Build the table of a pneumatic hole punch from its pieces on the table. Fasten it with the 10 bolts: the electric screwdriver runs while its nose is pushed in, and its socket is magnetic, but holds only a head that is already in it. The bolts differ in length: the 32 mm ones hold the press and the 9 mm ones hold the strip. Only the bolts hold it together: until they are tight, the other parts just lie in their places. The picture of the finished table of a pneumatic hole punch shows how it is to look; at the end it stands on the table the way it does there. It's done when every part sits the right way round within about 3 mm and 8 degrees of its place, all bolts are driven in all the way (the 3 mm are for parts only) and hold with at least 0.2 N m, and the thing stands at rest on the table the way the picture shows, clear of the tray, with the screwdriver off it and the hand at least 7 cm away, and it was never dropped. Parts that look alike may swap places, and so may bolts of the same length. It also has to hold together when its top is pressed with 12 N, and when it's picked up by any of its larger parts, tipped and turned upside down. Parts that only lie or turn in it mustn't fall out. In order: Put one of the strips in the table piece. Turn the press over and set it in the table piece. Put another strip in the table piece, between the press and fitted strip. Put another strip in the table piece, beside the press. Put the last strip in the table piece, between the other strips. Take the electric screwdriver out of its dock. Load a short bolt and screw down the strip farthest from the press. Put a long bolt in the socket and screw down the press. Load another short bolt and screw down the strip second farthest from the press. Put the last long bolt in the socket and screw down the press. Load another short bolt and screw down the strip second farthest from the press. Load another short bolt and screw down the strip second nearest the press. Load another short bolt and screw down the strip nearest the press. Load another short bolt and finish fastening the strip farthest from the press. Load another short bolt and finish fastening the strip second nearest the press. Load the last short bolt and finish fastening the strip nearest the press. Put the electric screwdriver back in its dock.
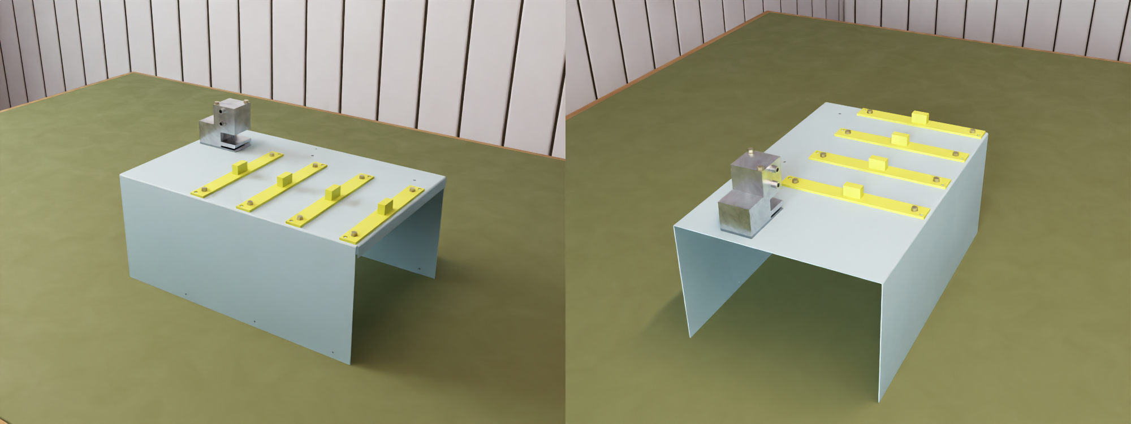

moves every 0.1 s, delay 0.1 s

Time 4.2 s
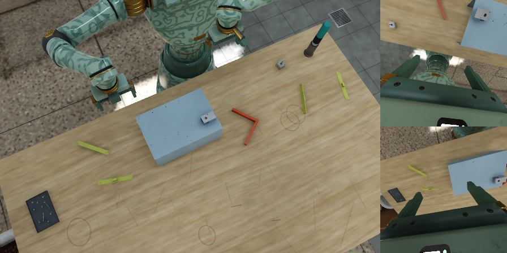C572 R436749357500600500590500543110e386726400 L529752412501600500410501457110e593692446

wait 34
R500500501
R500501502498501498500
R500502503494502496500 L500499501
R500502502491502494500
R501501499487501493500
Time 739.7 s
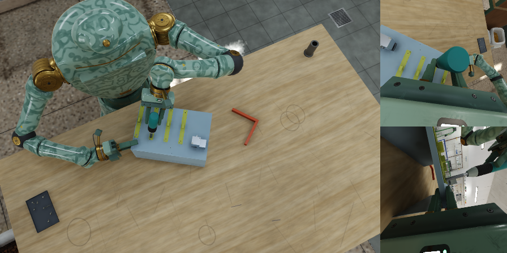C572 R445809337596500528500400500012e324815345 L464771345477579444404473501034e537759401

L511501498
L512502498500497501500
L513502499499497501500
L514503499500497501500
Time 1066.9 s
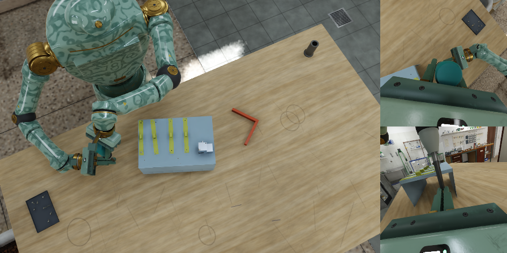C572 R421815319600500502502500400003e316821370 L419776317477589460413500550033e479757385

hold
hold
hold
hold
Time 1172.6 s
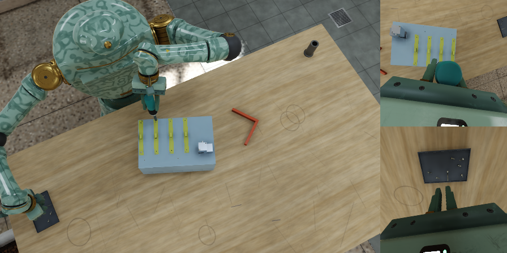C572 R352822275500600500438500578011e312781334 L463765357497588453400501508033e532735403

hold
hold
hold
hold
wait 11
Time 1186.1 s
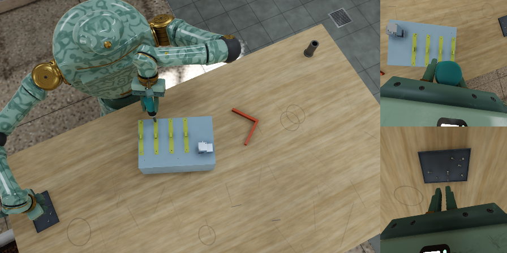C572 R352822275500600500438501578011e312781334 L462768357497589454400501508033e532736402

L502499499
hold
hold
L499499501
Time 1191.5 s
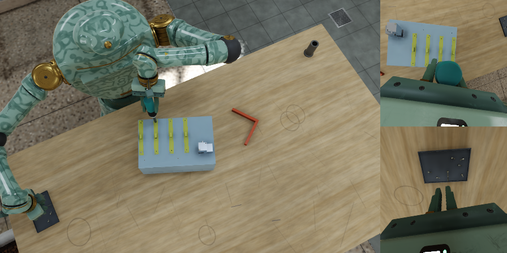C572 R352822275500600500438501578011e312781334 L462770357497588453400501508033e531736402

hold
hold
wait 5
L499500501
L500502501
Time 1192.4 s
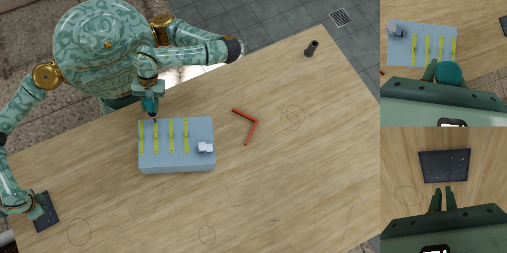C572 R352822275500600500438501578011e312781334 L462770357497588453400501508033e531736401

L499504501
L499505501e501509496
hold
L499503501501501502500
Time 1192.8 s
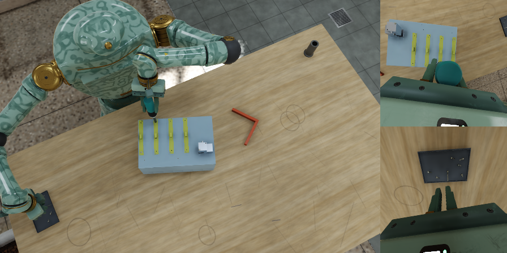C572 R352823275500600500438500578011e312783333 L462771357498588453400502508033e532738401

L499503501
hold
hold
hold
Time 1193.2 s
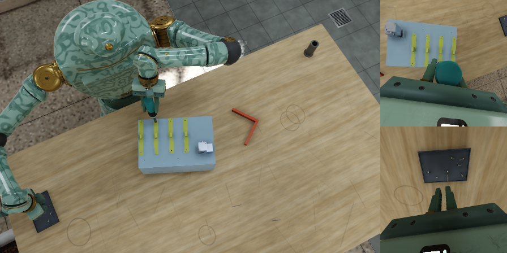C572 R352822275500600499438501578011e312782333 L462771357497588452400501509033e532739401

L499503500
hold
hold
hold
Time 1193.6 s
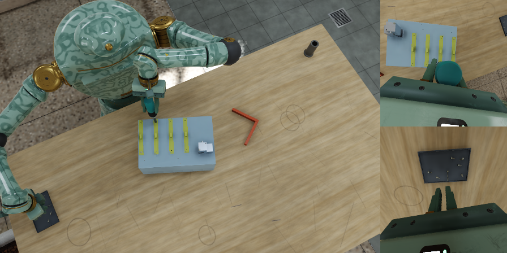C572 R352822275500600499438501578011e312783333 L462771357497588453400501509033e532739401

hold
hold
hold
hold
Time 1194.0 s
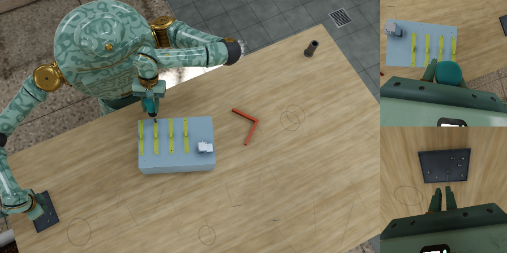C572 R352822275500600499438501578011e312783333 L462771357497588453400501509033e532739401

hold
hold
L499500501
L499496501
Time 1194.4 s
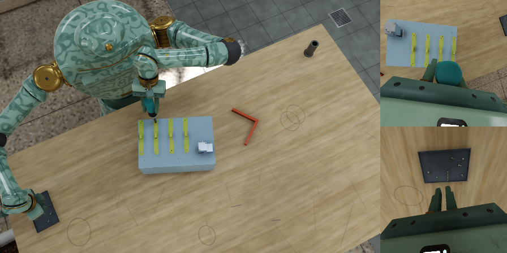C572 R352822275500600499438501578011e312783333 L462771357497588453400501509033e532739401

L498495501
hold
hold
hold
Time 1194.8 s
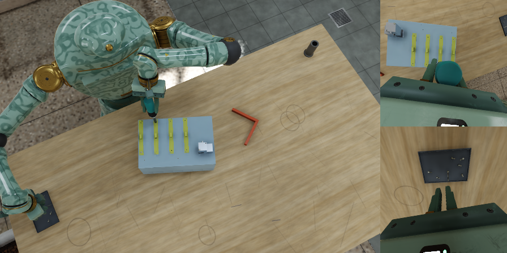C572 R352822275500600500438501578011e312782333 L462770357497588453400501509033e532738401

hold
hold
hold
hold
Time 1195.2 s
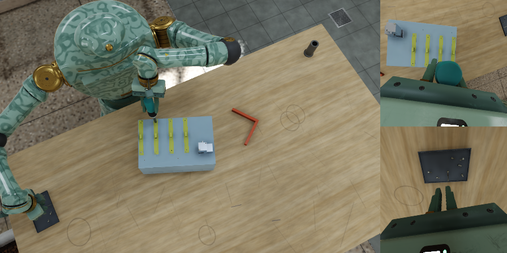C572 R352822275500600499438501578011e312782333 L462770357497588453400501509033e532738401

hold
hold
hold
hold
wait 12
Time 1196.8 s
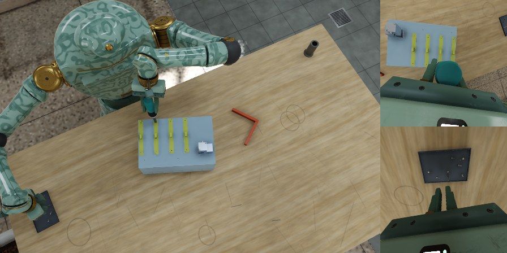C572 R352822275500600500438501578011e312782333 L462770357497588453400501509033e532738401

hold
hold
hold
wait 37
L499499501
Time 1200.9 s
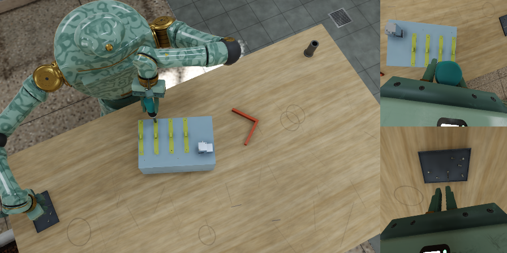C572 R352822275500600500438501578011e312782333 L462770357497588453400501509033e532738401

L499501501
L499502501
L499504501
hold
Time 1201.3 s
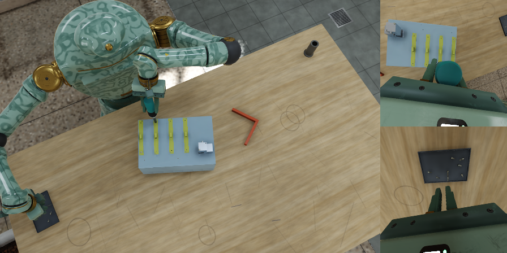C572 R352822275500600499438501578011e312782333 L462771357497588453400501509033e532738401

L499503500
hold
hold
hold
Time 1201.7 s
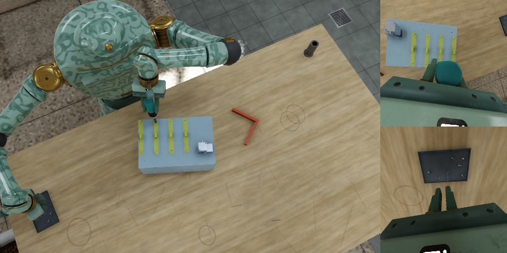C572 R352822275500600499438501578011e312783333 L462771357497588453400501509033e532739401

L499502501
hold
L499503500
hold
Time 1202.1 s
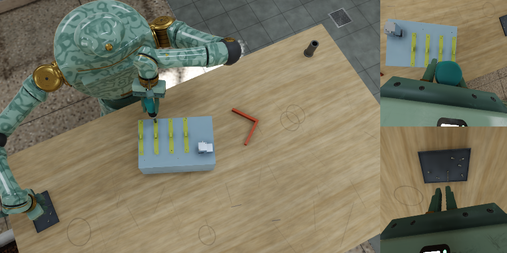C572 R352822275500600500438501578011e312783333 L462771357497588453400501509033e532739401

hold
L500502501
hold
hold
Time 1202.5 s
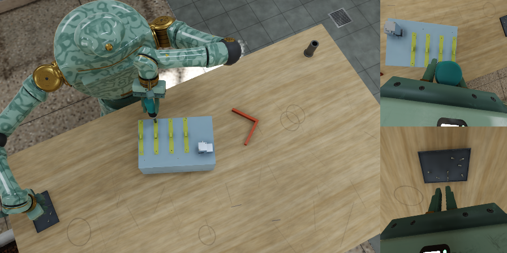C572 R352822275500600499438501578011e312783333 L462771357497588453400501508033e532739401

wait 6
L499503501
hold
L498503500
hold
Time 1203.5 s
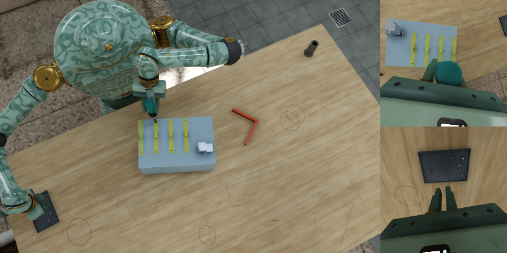C572 R352822275500600499438501578011e312782333 L462771357496588453400501509033e532739401

L499503501
L499503501
L498503501501500501500
hold
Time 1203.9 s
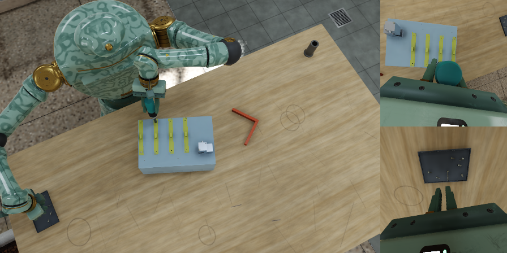C572 R352822275500600499438501578011e312783333 L462772357497588453400501509033e532739401

hold
hold
hold
hold
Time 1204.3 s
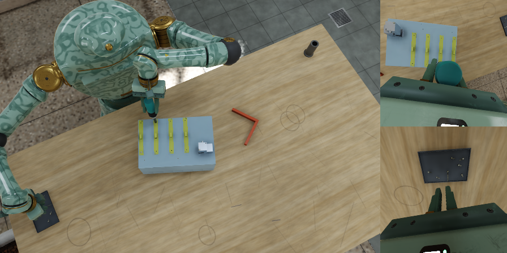C572 R352822275500600499438501578011e312783333 L462772357497588453400501508033e532739401

hold
hold
hold
hold
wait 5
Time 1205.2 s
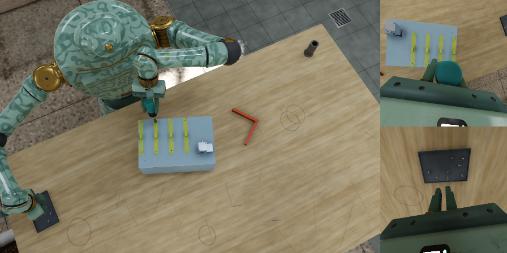C572 R352822275500600499438501578011e312782333 L462772357497588453400501509033e532739401

hold
hold
hold
hold
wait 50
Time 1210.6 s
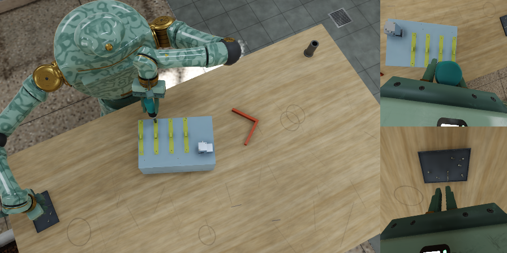C572 R352822275500600499438501578011e312782333 L462772357497588453400501509033e532739401

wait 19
R500499500 L499502501
R500497500 L499500501
R499497500 L499496500
R495504502500504500500 L499489497
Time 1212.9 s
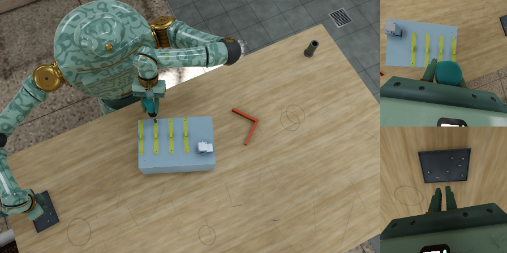C572 R352822275500600500438501578011e312782333 L462771357497588453400501509033e532738401

R492513503500508500500 L499482493
R491522503500510500500 L498474486
R492526503500510500500 L498472479
R494525503500508500500 L496471471e484492486
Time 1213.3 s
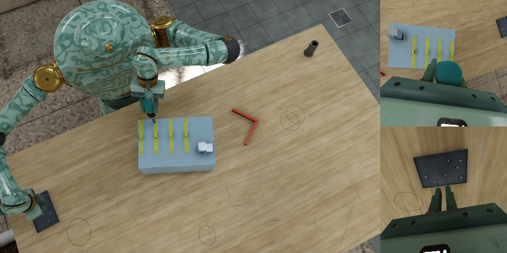C572 R349827275500600500446500584011e310783335 L461764353496589454400500509033e530735400

R496521503500505500500 L495470465
R498514502 L495472463
R500507501 L495472463
L494473463498500500500
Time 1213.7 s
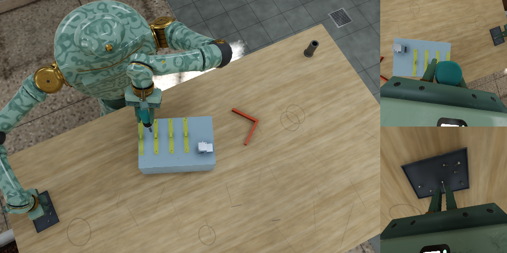C572 R347836276500600500453500588011e309785337 L460752339496589455400500509033e522732394

R500501500 L494474463
R500500500 L494478464
L495484467e473500482
L496491472
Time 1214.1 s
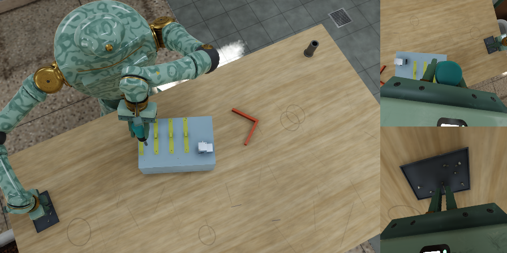C572 R348837276500600500453500588011e309786337 L457742322496589454400500509033e510728386

R500499501 L497496478
L498498487
L498499494
L499499498
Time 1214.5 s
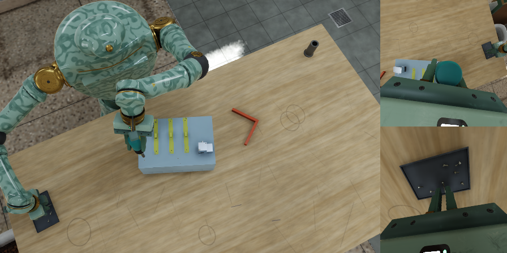C572 R348837276500600500453500588011e309786337 L456740312496589454400500509033e502730381

hold
hold
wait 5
L500498501500500499500
hold
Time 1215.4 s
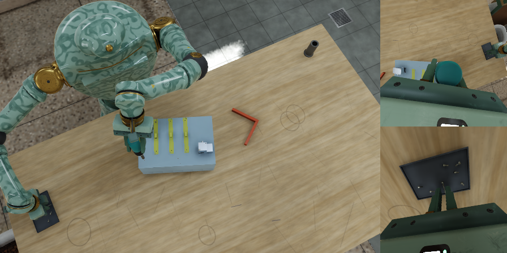C572 R348837276500600500453500588011e309786337 L456740312496588453400500509033e502730381

hold
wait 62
R499500500
R498502500
R498503501
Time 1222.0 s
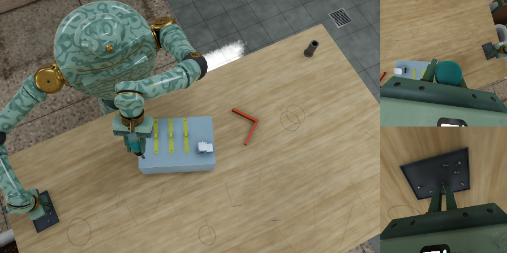C572 R347837276500600500453500588011e309786337 L456740311497588453400501509033e501730381

R499504501
R499505501
R499505501
R499503501
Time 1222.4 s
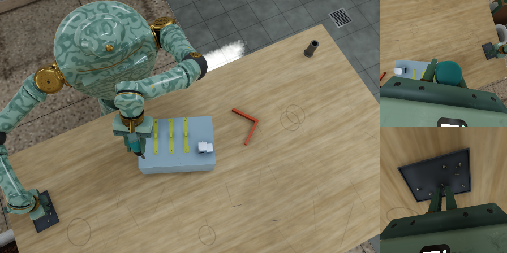C572 R347840276500600500453500588011e309787337 L456740311497588453400501509033e501730381

R499502501
R500502500
hold
R500500501500500500497
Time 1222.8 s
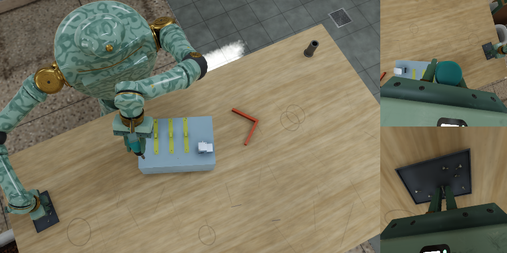C572 R347841276500600500453500588011e309787337 L456740311497588453400501509033e501730381

L499499501
R499500500
hold
L500498501
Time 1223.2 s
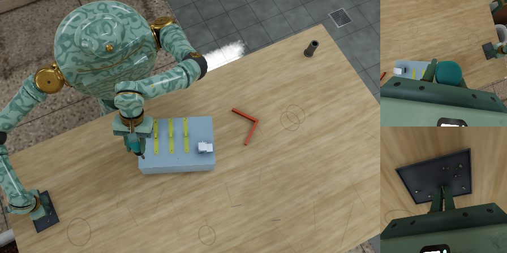C572 R347841276500600500453500588006e309787337 L456740312497588453400501509033e501730381

R499500501500500500494
hold
R500500501
hold
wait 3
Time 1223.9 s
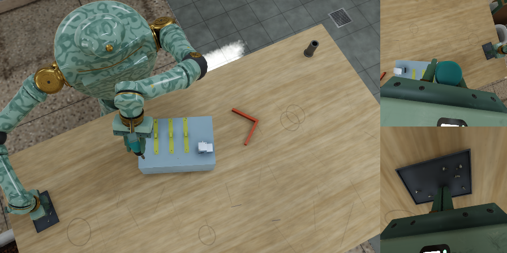C572 R347841276500600500453500588002e309787337 L456740311497588453400501509033e501730381

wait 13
R500499501
R500495501
R501491502499498499500
R505486505499495498500
R510483511498492495500
R516482517497487492500
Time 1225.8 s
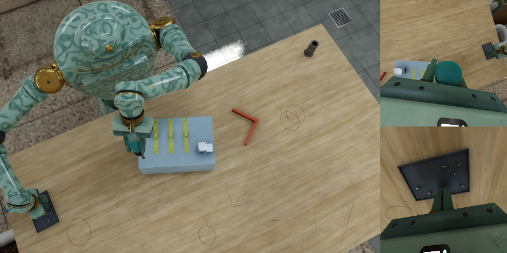C572 R347838277502600499450502586002e308786338 L456740311497588453400501509033e501730381

R520483522496482489500
R524484527495479487500
R526484530494477487500
R528484529493477486500
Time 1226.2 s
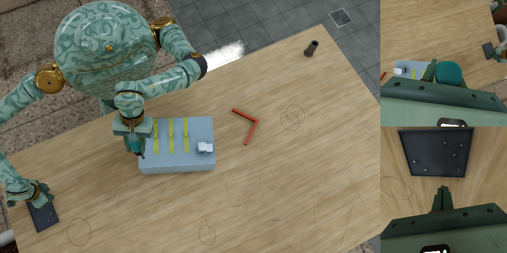C572 R356831286517598495432515571002e301779344 L456740311497588453400501509033e501730381

R530484526492477486500
R531484524490477486500
R531483523488478487500
R531483522487479487500
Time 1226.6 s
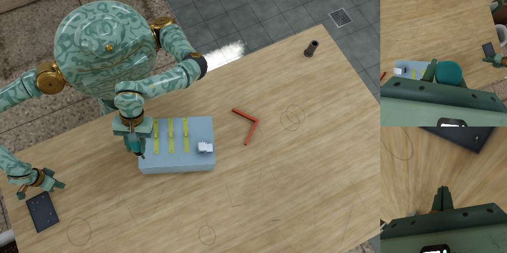C572 R368824297537592492417537541002e296769351 L456740311497588453400501509033e501730381

R531484522487479487500
R532484521486480487500
R533484520484481487500
R532483517482481488500
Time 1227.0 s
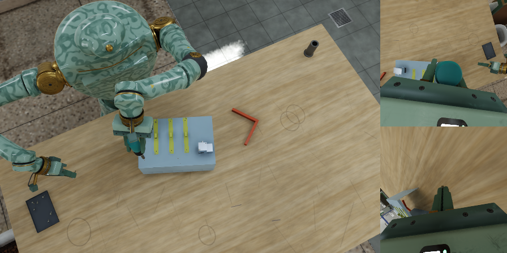C572 R383817307559580489419559501002e294761356 L456740311497588453400501509033e501730381

R532482515482482488500
R533482513481483488500
R534482512480484488500
R536482510479485488500
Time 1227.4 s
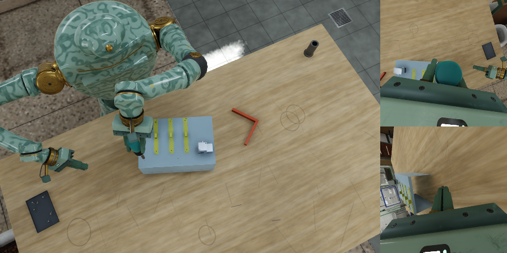C572 R397810313574565486435567464002e294764354 L456740311497588453400501509033e501730381

R537483508479486488500
R538483506478488488500
R538482504477489489500
R538482503476490489500
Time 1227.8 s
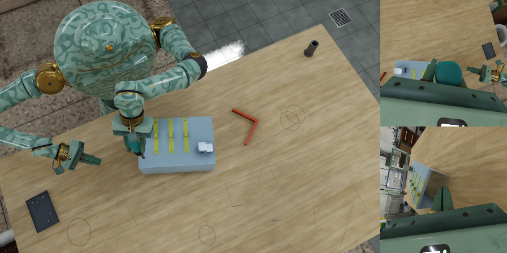C572 R411804316586549484453561436002e297772349 L456740311497588453400501509033e501730381

R538482502476491489500
R538482500476492489500
R538482498475494489500
R538483498475495489500
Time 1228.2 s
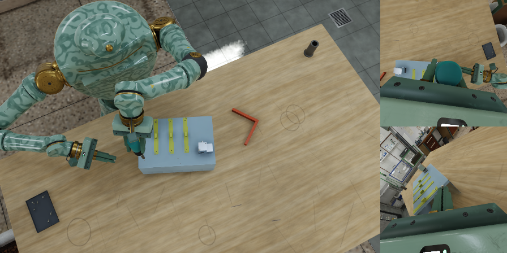C572 R430795316595527483474535410002e310792338 L456740311497588453400501509033e501730381

R538484498477496490500
R537484498480497492500
R534486498483499493500
R528490498489499495500
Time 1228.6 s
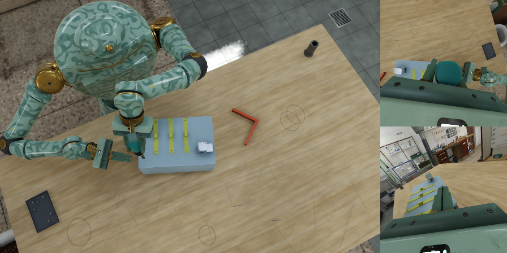C572 R444789315598510484483510402002e322803333 L456740311497588453400501509033e501730381

R521493498494500497500
R515494498
R509496499
R504499500
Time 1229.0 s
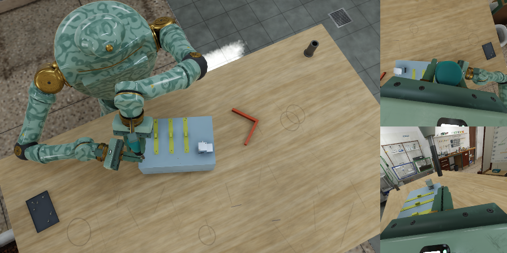C572 R454786314599503483483500401002e333809330 L456740311497588453400501509033e501730381

hold
hold
hold
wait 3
R500499501500500500508
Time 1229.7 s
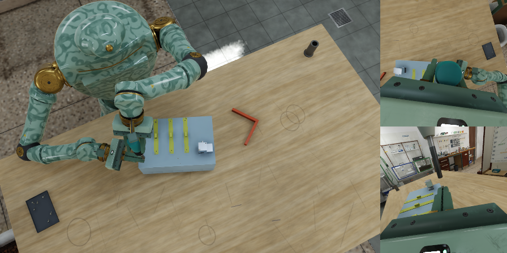C572 R455786314599503483483500401002e334809330 L456740311497588453400501509033e501730381

hold
hold
hold
hold
hold
R499499501500500500508
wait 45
L499500502
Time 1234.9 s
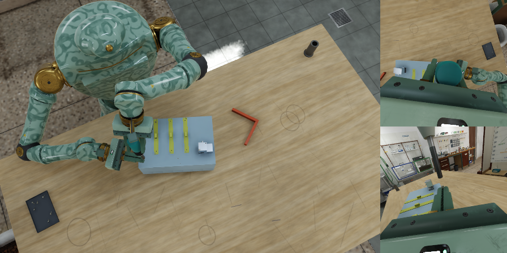C572 R455786314599503483483500401002e334809330 L456740311497588453400501509033e501730381

L498502503
L497504503
L496505502
L497505502
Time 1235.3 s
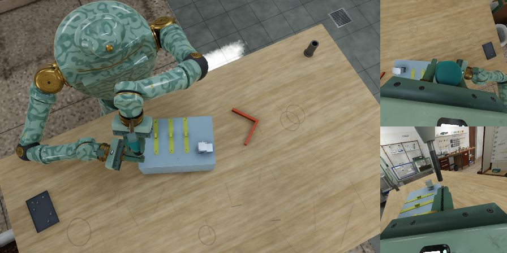C572 R455786314599503483483500401002e334809330 L455743312497588453400501509033e502731381

L498504501
hold
L499500501
L498500501
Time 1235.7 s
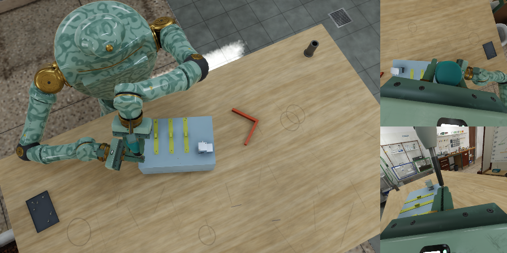C572 R455786314599503483483500401002e334809330 L454744312497588453400501509033e503731380

L498500500
L500500500
hold
L502499502
